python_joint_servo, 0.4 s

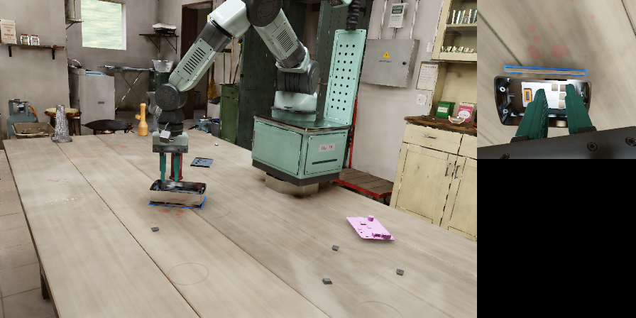R joints -25 55 -34 108 54 35 69, 461 -33 89, 0 0 -100, 92 -40 0, 26. Camera 884 850 420, -58 -77 -27, -81 58 8
arm.servo_j([-0.442, 0.956, -0.599, 1.890, 0.946, 0.609, 1.201])
arm.gripper.move(0.026)

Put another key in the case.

arm.servo_j([-0.513, 1.058, -0.564, 1.608, 0.789, 0.719, 1.148])
arm.gripper.move(0.033)
